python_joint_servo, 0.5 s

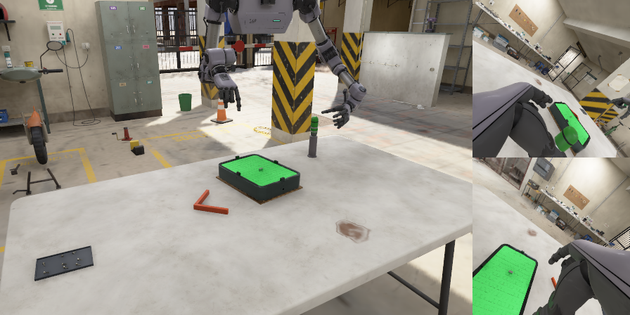R joints -14 7 131 11 -75 -4, 400 -269 321, 8 2 -100, 98 17 9, 58, tips 15 -3 124, 25 95 126, 5 44 74, -11 40 66, -27 38 59. L joints -22 37 79 135 -61 -35, 275 274 211, -5 -98 -20, -100 4 4, 96, tips 15 12 123, 26 -106 124, 5 -106 125, -16 -107 122, -39 -101 104. Torso joints 676. Base. Camera 1731 -655 641, -89 27 -37, 29 96 -1
right.servo_j([-0.241, 0.125, 2.279, 0.194, -1.306, -0.079])
right.gripper.move(0.058)
right.move_thumb(0.015, -0.003, 0.124)
right.move_index(0.025, 0.095, 0.126)
right.move_middle(0.005, 0.044, 0.074)
right.move_ring(-0.011, 0.040, 0.066)
right.move_little(-0.027, 0.038, 0.059)
left.servo_j([-0.392, 0.641, 1.380, 2.361, -1.069, -0.615])
left.gripper.move(0.096)
left.move_thumb(0.015, 0.012, 0.123)
left.move_index(0.026, -0.106, 0.124)
left.move_middle(0.005, -0.106, 0.125)
left.move_ring(-0.016, -0.107, 0.122)
left.move_little(-0.039, -0.101, 0.104)
torso.move(0.676)
base.move(0.000, 0.000, 0.000)

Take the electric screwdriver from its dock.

right.servo_j([-0.241, 0.124, 2.278, 0.194, -1.306, -0.079])
right.move_index(0.025, 0.096, 0.126)
right.move_middle(0.005, 0.044, 0.075)
right.move_ring(-0.011, 0.040, 0.067)
right.move_little(-0.027, 0.038, 0.060)
left.servo_j([-0.294, 0.464, 0.975, 2.608, -1.294, -0.880])
left.move_index(0.026, -0.106, 0.125)
left.move_middle(0.005, -0.107, 0.126)
left.move_ring(-0.016, -0.106, 0.121)
